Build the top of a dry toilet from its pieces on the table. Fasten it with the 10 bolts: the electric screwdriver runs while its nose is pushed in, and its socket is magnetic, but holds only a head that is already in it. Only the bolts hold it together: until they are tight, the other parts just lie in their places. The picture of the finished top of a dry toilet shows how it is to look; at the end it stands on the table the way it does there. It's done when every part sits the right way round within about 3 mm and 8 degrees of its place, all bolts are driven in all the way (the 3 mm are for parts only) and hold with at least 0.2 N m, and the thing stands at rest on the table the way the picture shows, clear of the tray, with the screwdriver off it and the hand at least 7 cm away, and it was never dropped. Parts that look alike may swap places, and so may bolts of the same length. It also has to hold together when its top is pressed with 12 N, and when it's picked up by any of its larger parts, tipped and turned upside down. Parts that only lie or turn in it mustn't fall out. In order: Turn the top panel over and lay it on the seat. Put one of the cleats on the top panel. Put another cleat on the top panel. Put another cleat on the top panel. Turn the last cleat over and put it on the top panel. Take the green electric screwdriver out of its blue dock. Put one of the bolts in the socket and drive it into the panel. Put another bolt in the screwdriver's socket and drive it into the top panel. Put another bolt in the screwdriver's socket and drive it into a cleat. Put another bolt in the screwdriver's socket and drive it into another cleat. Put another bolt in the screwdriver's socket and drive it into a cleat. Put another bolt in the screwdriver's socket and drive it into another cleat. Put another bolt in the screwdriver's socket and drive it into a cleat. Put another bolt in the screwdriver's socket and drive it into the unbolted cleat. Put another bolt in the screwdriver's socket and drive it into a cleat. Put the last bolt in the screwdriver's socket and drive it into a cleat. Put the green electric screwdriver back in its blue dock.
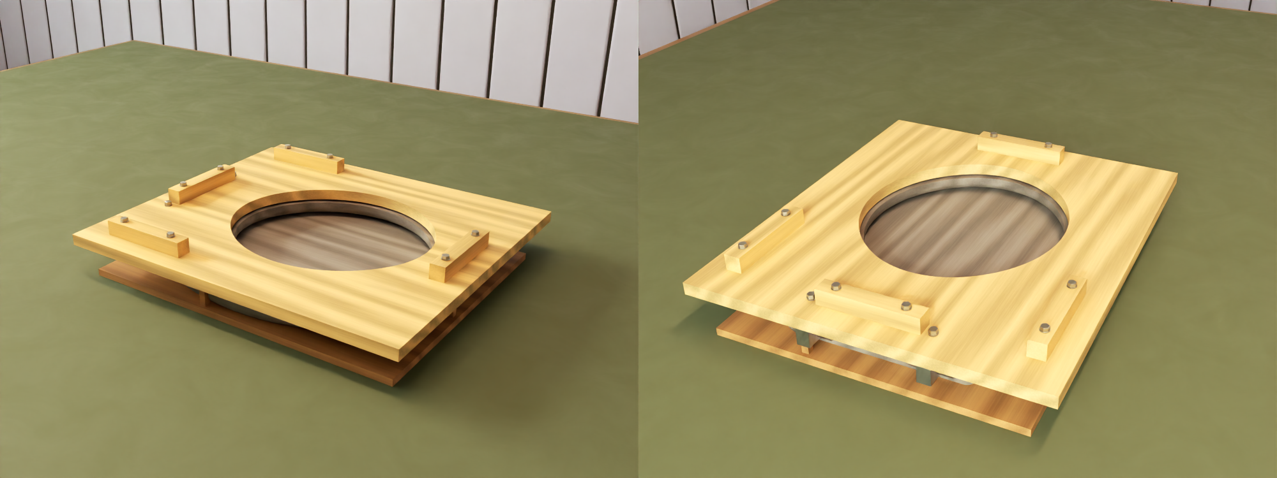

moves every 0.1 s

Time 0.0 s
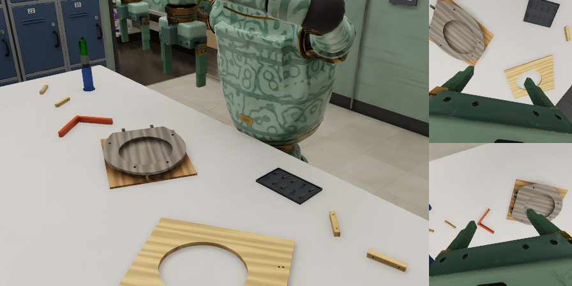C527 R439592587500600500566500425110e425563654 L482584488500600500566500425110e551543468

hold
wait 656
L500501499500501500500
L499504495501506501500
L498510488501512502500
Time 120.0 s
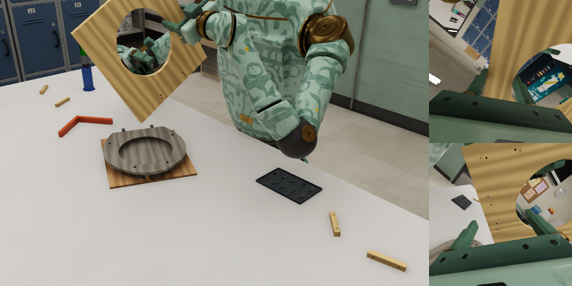C527 R463601542566500425463413467103e440622652 L473560543434500575435551443055e547616475

R509499491501500499500
R510499490
R510500491
R509500492
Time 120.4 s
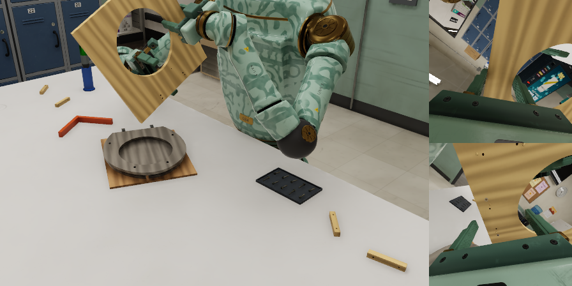C527 R467601538566500425462414466103e439623649 L473560543434500575435551443055e547616475

R507499494
R505499497
R503500499
hold
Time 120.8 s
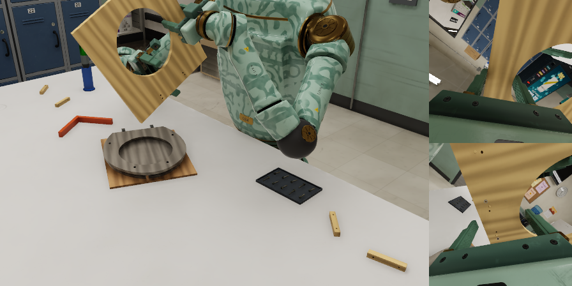C527 R469601537566500425462414466103e439624647 L473560543434500575435551443055e547616475

hold
R500499500500500500463
hold
hold
R501500501 L501499500499500502500
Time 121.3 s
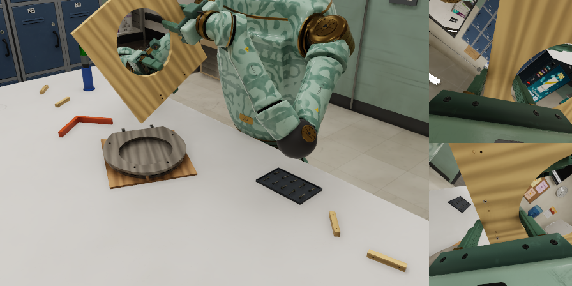C527 R468601536566500425462414466078e439624647 L473560543434500575435551443055e547616475

hold
hold
hold
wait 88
L500499500499500501522
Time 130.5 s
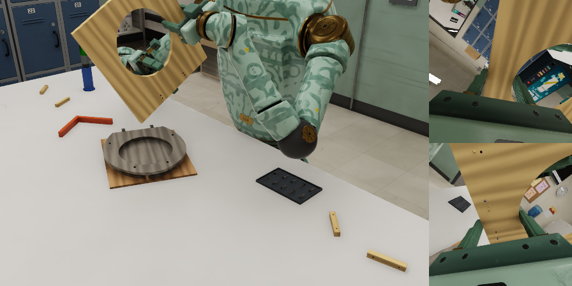C527 R468601536566500425462414466078e439623647 L473561543434500576435551444055e547616475

hold
hold
hold
L502499501500500500500
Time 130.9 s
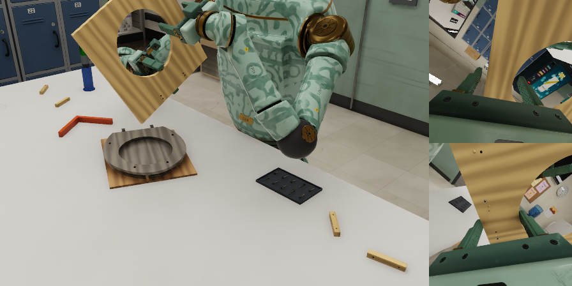C527 R469602537566500425462414466078e439623647 L473560543434500575435550443077e547616475

R499498501 L504500498
R498498503 L506500494
R496500506500500501500 L512500487
R494501508501500502500 L517501482499500500500
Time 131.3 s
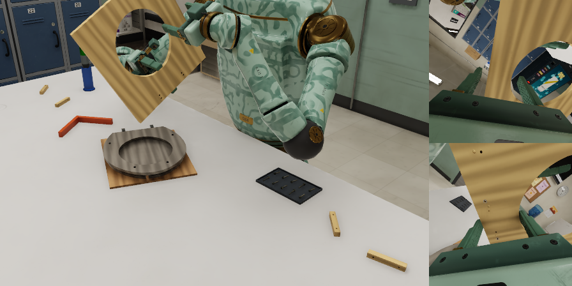C527 R467602538566501425462414466078e439623648 L475561540434500575435550443077e550616473

R493505508504500505500 L522505478497500500500e527502492
R493510507506500507500 L525510477494501500500
R494514506508499510500 L525518478489501500500
R494516505510499512500 L524524479485501500500
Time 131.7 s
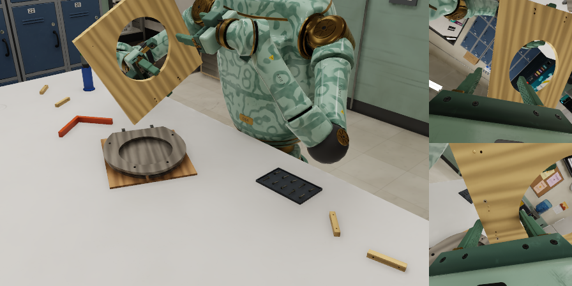C527 R464607541566517427472415456078e436618651 L486566529435508575435544438077e563616469

R494519505512500513500 L525529480483502499500
R494519506511500513500 L525532480482502499488
R494518506511500513500 L525532480481503499500e534496498
R493518507511499513500 L526531480481504499476
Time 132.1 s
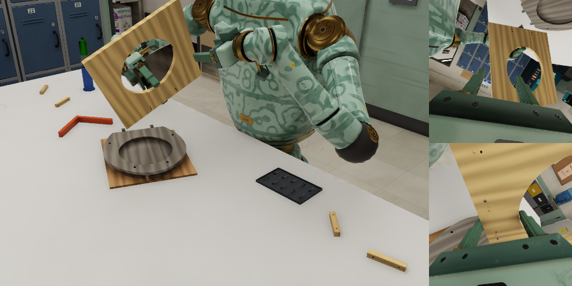C527 R462615543560542432488421440078e432610651 L496579520437527573433527431050e579615467

R492518507511499513500 L526531479481505499500
R491517507511499512500 L526531479481505499487
R491516508511499512500 L526531479482505498500
R490516509511499513500 L526531478482506498500
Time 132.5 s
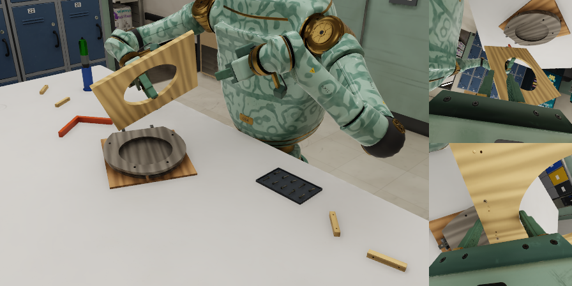C527 R458623546552564443502433426078e428604649 L507592511442546567428510431028e593612468

R490515509510499513500 L527531477482506498500e529491504
R490515510511499512500 L528530477482507497500
R490514510511499512500 L529530476482507497500
R489513510511499512500 L529530475482508497500e526491509
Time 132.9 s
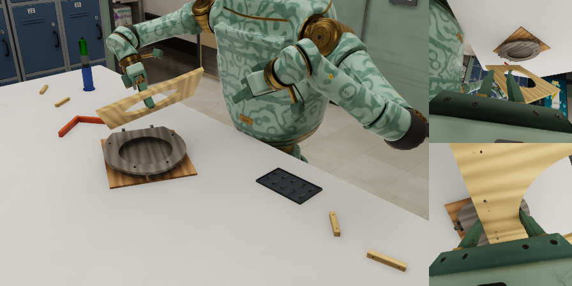C527 R453631550539582457514449415078e425601645 L518604501449563559422495438028e605608470

R489512511511498512500 L530530476483509497500
R488511511511498512500 L529530476483509496500
R488511511511499512500 L529529475483509496500
R488510511511499512500 L530528474483509496500e516499510
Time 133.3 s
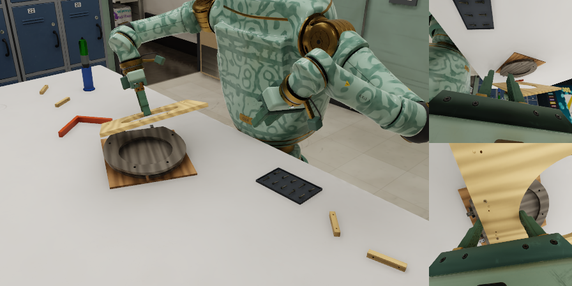C527 R449636554526593472522467408078e423597641 L528614492457576550415486449028e615606474

R488509512511498511500 L530527474484510495500
R487509512511498511500 L530527474484510494500
R487508512511499511500 L531526473484511494500e511504512
R489508512510499511500 L531526473485511494500
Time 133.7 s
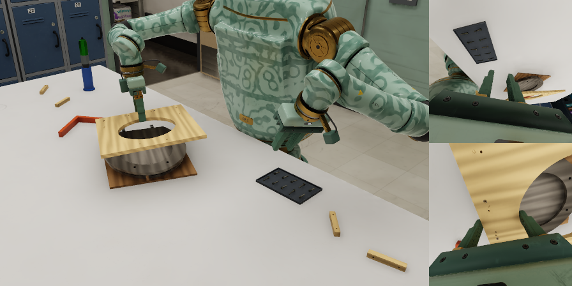C527 R443641560508599493528491405078e421594635 L541626480470589535407482467028e620607479

R492510510508499508500 L531526473486511494500
R494514507506499505500 L531526473486511493500
R496516503503499503500 L531525472486511493500
R499516501e503513501 L531524472486511492500e509504511
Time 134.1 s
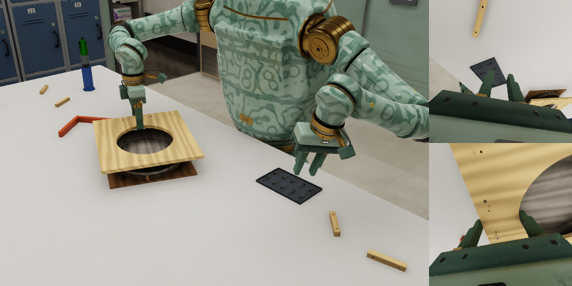C527 R440647563500600502530502405078e421594632 L554637468482596522402485486028e624611484

R501512500 L531523473486512492500e510501510
R501507500 L530522474487512491500
L528523475489511492500
L525524478490509493500e502512514
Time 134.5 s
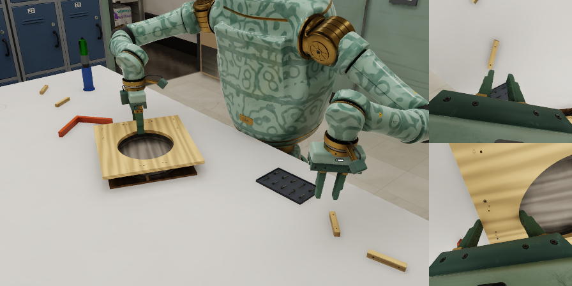C527 R441651563500600502530502405078e422598632 L564645459493599509400493502028e627613489

L519524485493507495500
L512522491495504496500e499512511
L506518496
L502512499e500504504
